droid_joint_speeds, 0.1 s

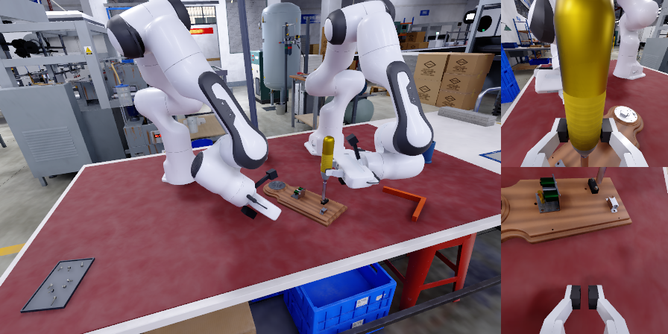R joints -12 31 36 136 84 26 12, 482 -105 47, 0 72 -70, 97 17 18, 8. L joints 24 33 -17 128 89 101 20, 476 89 150, -26 -96 1, -96 26 0, 34. Camera 1099 -321 519, -87 22 -44, 28 96 -6

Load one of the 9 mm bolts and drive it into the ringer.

[-0.12, -0.23, -0.26, 0.18, -0.51, 0.06, -0.20, 0.88, 0.00, 0.00, 0.00, 0.00, 0.00, 0.00, 0.00, 1.00]
